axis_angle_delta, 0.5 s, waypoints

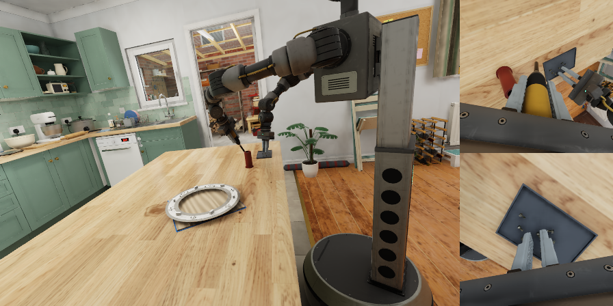R 557 -97 33, 3 18 -98, 97 -26 -2, 13. L 616 110 164, -10 -49 -87, 2 -87 49, 30. Base. Camera -186 1061 440, 65 -71 -28, -76 -63 -15

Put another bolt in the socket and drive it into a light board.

right position: -0.1 -1.0 -0.5; rotation: -0.97 0.19 -0.17 13.3; gripper: 0.9
left position: 1.0 12.0 0.1; rotation: 0.98 -0.19 0.00 7.5; gripper: 0.1
base: 0.0 0.0 0.0
